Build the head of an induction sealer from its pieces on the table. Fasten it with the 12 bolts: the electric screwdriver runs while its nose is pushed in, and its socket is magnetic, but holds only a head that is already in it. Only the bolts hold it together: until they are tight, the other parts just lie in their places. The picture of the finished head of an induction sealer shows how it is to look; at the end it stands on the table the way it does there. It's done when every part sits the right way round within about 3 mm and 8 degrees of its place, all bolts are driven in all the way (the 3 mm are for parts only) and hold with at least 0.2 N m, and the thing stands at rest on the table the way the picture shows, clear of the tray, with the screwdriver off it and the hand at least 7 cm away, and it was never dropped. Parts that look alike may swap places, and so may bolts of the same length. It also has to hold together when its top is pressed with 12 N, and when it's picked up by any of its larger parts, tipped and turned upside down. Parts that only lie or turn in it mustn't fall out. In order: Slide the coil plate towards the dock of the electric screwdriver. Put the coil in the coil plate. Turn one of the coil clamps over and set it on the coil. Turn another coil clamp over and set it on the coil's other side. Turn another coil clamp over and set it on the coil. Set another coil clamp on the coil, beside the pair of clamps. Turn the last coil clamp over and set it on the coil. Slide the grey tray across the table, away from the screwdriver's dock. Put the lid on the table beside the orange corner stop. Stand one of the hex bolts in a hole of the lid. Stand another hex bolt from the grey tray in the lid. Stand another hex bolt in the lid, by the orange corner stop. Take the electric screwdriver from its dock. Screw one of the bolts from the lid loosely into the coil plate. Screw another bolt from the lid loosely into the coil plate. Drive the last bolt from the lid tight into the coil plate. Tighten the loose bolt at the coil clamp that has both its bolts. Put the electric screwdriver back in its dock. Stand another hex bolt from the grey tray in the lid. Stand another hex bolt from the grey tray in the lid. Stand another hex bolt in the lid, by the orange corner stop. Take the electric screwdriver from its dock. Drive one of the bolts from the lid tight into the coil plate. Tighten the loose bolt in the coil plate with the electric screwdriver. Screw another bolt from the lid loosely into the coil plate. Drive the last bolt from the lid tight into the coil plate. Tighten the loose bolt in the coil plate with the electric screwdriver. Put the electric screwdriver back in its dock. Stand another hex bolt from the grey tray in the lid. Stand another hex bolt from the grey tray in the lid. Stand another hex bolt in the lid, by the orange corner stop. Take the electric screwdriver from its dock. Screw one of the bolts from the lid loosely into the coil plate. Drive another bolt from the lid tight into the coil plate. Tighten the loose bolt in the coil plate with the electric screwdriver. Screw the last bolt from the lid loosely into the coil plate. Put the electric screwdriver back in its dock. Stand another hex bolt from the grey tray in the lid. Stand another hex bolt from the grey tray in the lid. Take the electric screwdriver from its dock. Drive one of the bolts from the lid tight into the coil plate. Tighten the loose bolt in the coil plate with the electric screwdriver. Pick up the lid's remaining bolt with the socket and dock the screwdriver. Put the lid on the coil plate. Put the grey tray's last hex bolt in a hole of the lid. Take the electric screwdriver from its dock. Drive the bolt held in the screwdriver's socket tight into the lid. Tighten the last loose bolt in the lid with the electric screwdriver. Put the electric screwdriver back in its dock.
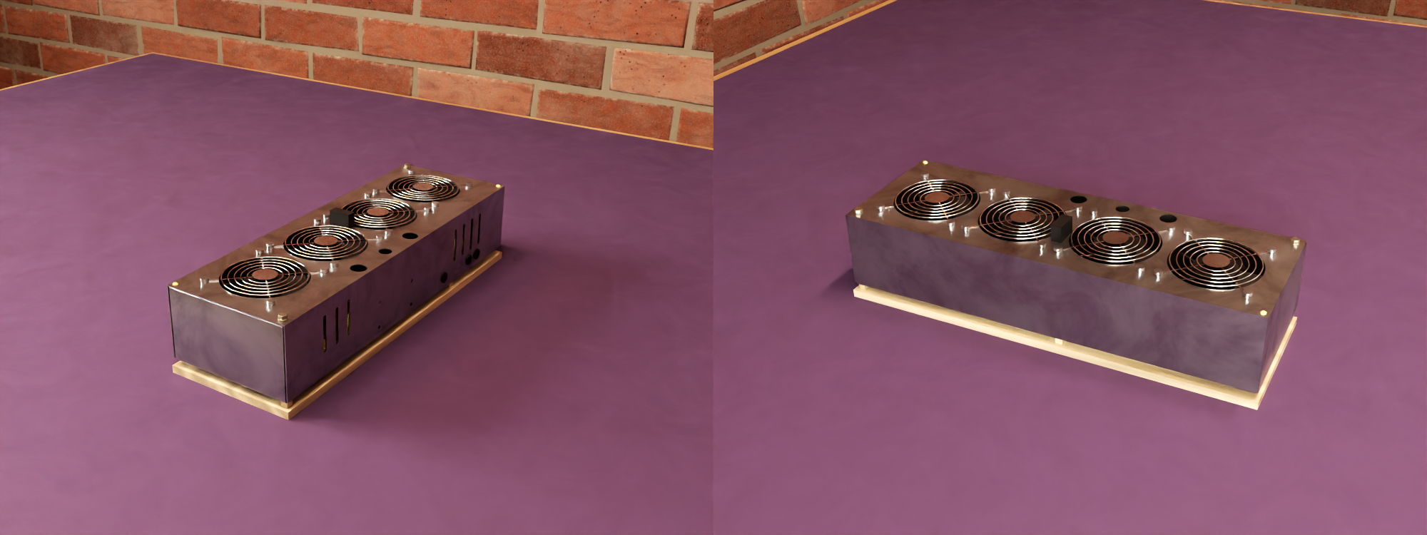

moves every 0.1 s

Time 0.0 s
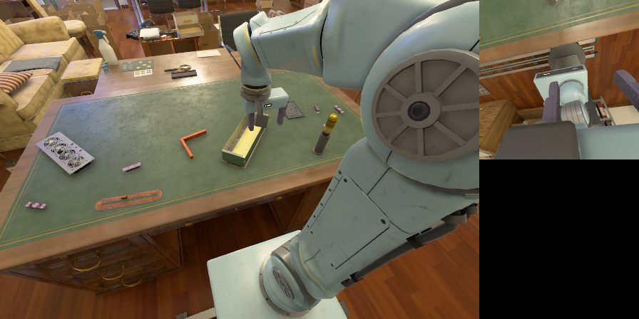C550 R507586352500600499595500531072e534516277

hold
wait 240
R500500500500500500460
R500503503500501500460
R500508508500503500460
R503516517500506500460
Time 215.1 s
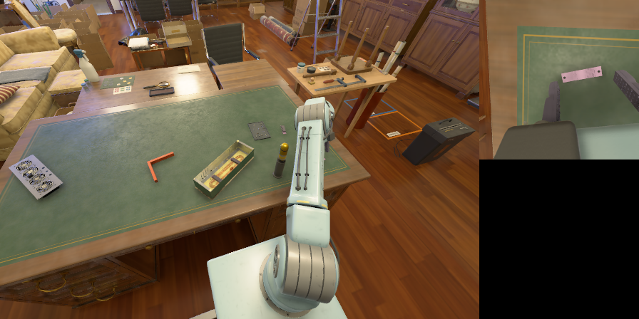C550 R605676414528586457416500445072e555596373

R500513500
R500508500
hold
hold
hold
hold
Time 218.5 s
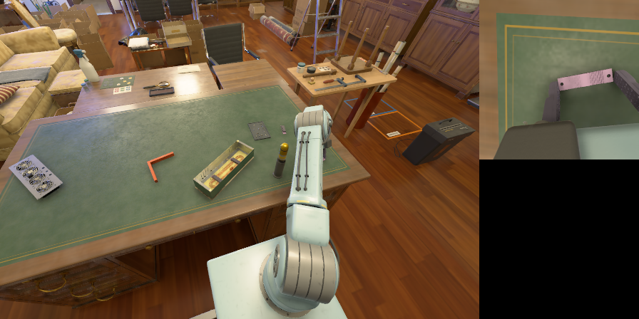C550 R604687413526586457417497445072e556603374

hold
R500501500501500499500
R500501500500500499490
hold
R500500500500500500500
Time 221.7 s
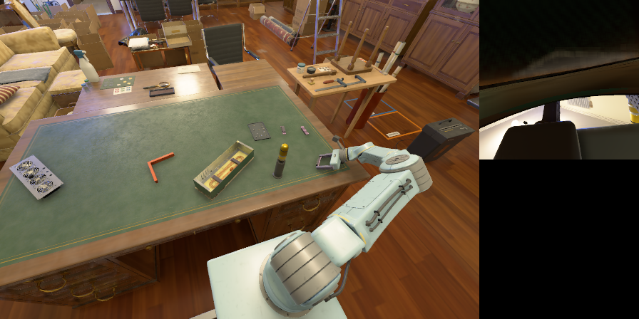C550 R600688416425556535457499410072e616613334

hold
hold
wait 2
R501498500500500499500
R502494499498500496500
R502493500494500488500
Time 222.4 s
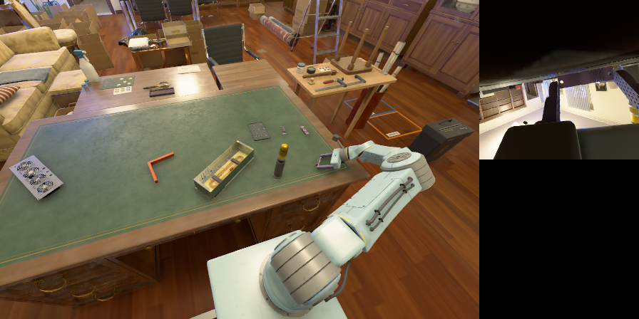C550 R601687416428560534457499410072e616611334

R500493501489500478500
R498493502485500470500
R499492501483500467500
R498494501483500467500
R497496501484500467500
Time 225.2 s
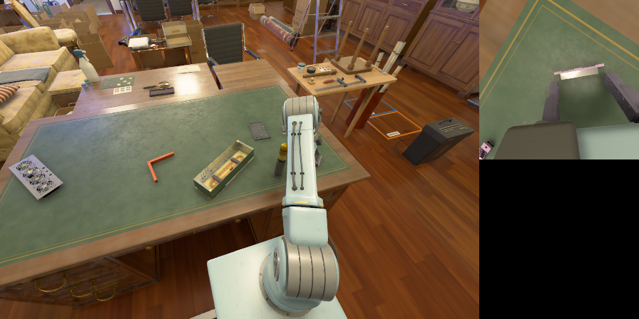C550 R597685416551582474456499410060e544590373

R504511498
R504508497500499500500
R502504498
R501502498500500500494
R500501499
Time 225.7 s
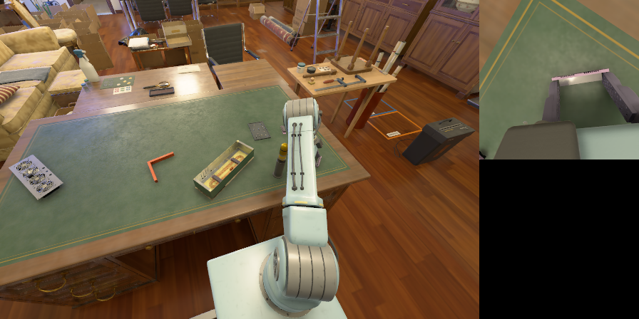C550 R598688415552582474456499410054e544592373

R499500498
hold
hold
R500500500500500500490
hold
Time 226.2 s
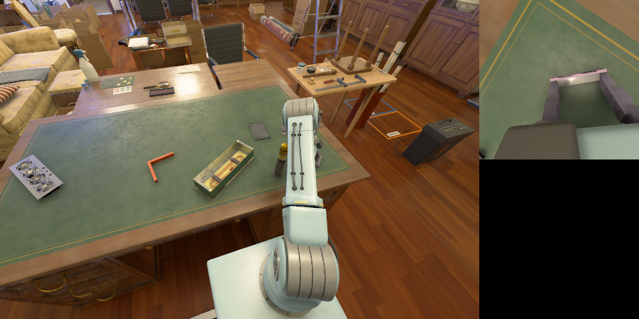C550 R598688414552582475456499410052e544591373

hold
hold
hold
R500500500500500500490
hold
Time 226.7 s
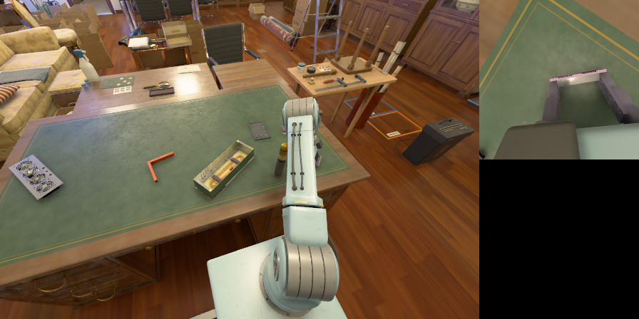C550 R598688414552582475456499410051e544591373

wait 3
R500499500500500502500
R500498500503500507500
R501496500506500513500
R501496499509500519500
R500497500511500523500
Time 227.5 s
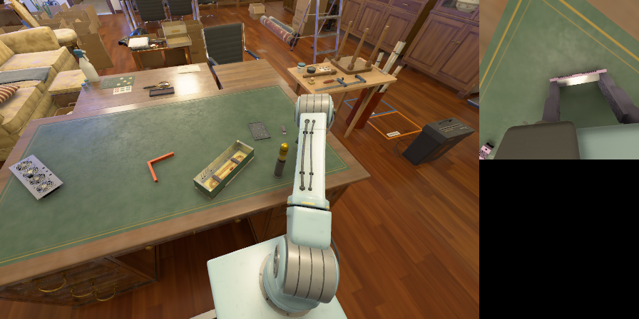C550 R598687414536591481456499410051e554585370

R500498499513500526500
R500498499514500528500
R501498500515500530500
R501498501515500531500
R501499500516500532500e572522457
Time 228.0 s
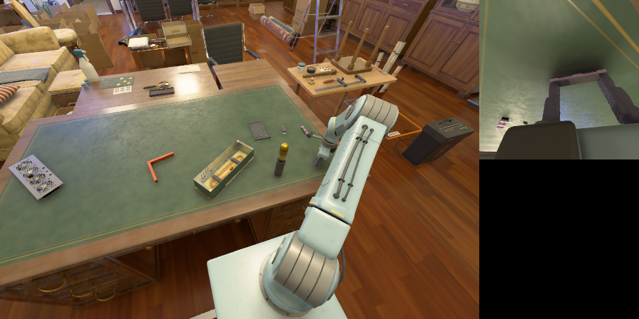C550 R598686414485599505456498410051e587581354

R501498499516500532500
R501498499515500531500
R501500500515500529500
R501502500514500526500
R501502499512500523500
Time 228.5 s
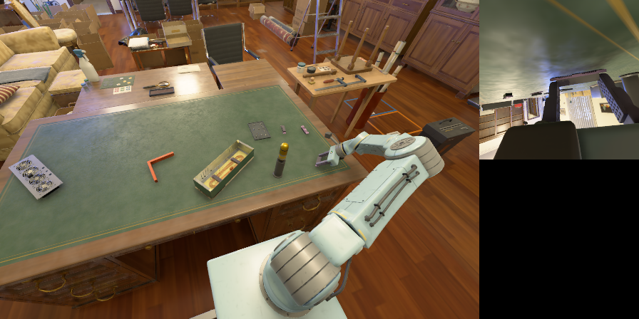C550 R598685414440575528457499410051e614600335

R501503499510500519500
R502504499507500515514
R501503500504500508507
hold
R499500500
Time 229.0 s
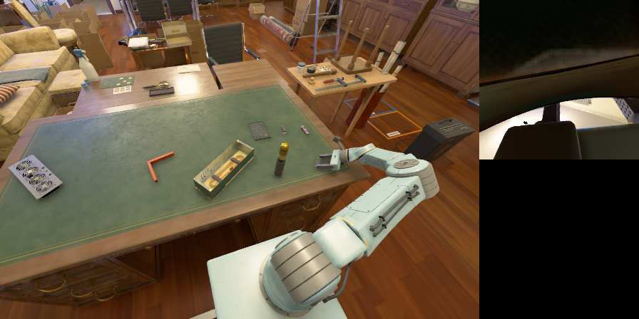C550 R599686414423553536457500410058e619613330

hold
hold
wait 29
R501499501
R502497501499500499500
R502494501498500498500
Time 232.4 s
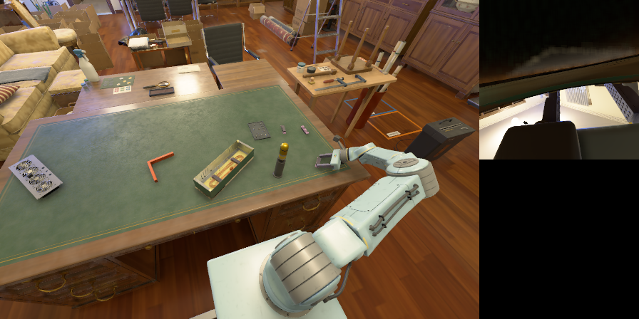C550 R599685414424554536457499410058e619613331

R502492501497500494500
R502492501494500487500
R500493501490500480500
R498496500487499474500e474451522
R499497500485499470500
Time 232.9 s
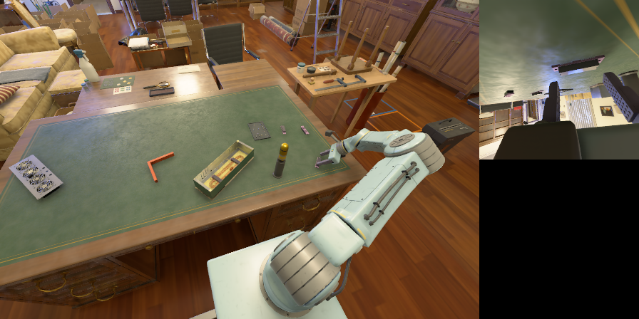C550 R599683415447581524458499409058e611596337

R500497501485500469500
R500496501485500470500
R500495500486500472500
R500495500489501476500
R500496500492501483500
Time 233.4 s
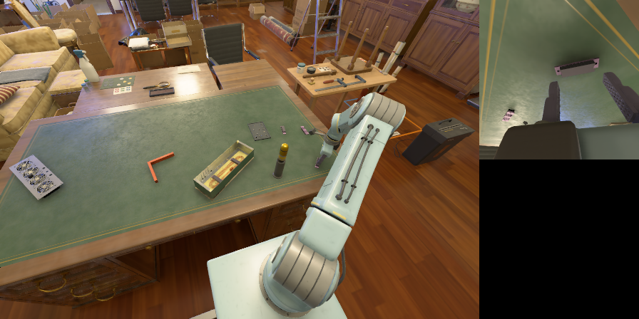C550 R599681415493600503457499410058e585577354

R500497500494500490500
R500499500497500495500
hold
hold
hold
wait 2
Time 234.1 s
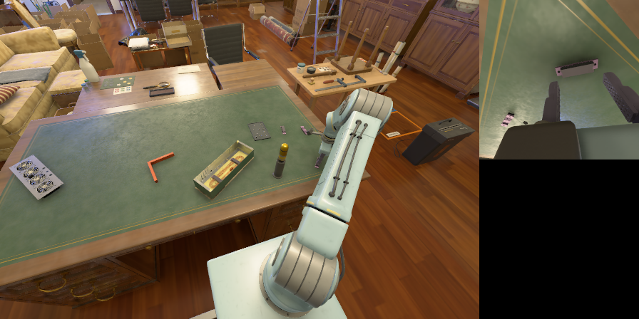C550 R599680415500600499456499410058e578576357

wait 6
R500501499
R500506499
R500511500500499500500
R500515501
R500516501500499499500
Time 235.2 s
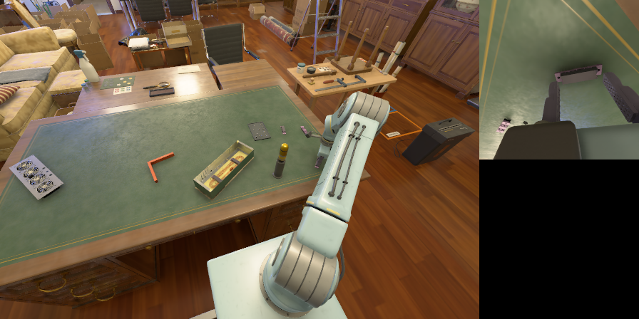C550 R599685415500600499457499410058e579579358

R500513500
R500507500500500500495
R500503499
R499501498
hold
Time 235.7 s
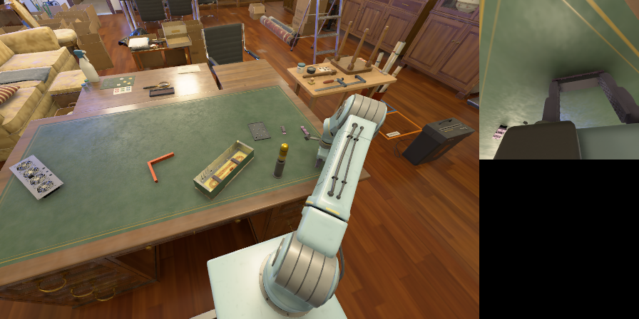C550 R599688414500600499458499409053e579581359

hold
R500500500500500500460
R500500500500500500460
R500500500500500500490
R500500500500500500490
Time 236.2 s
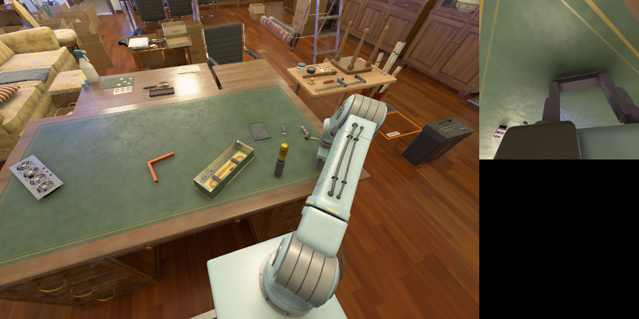C550 R599688414500600499457499410052e579581359

R500500500500500500490
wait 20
R500499500
R500495499
R499489499500498500500e501492494
R494479498500494500500
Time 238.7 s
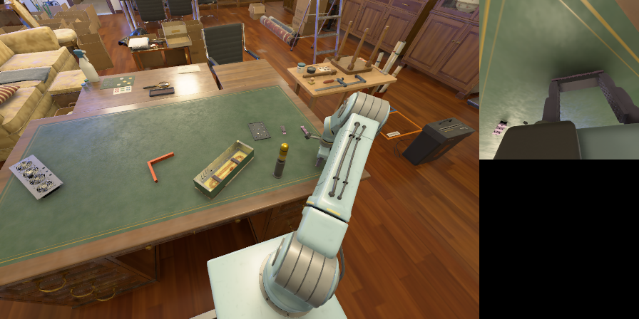C550 R599684414500600499460499408051e579579358

R488469497500489500500
R482460496500482500500
R478456493500477500500
R477454492500473500500
R477454492500472500500e494467478
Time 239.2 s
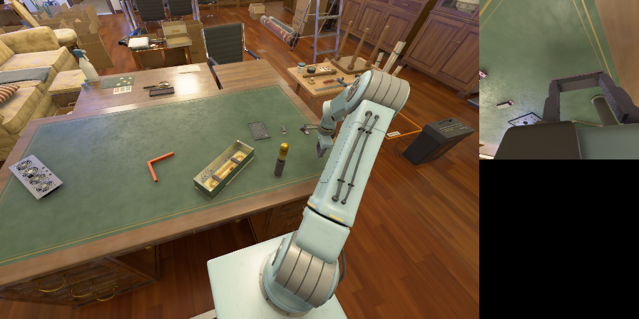C550 R588662410501600500499500400051e574561350

R475454493499472500500
R472453493499471500500
R472454493500471500500
R473456492500472501500
R474460492499471501500
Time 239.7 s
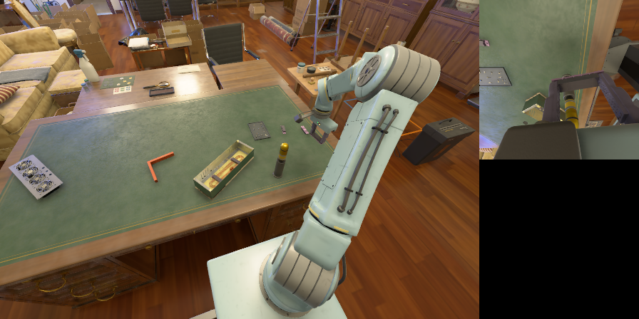C550 R575639407500600500546500411051e568545338

R473466493499469500500
R470476492500467500500e494486486
R466486491500466500500
R465491492500465500500
R463492492500464500500
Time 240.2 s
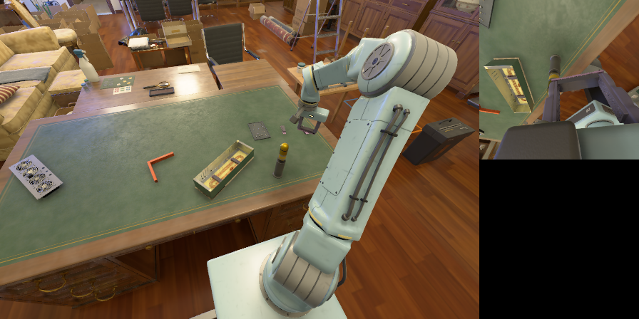C550 R556627402500600500592500462051e564537330

R465493491500464500500
R466494490500464501500e497496495
R467494490499464500500
R468496490500464500500
R466500490500464500500
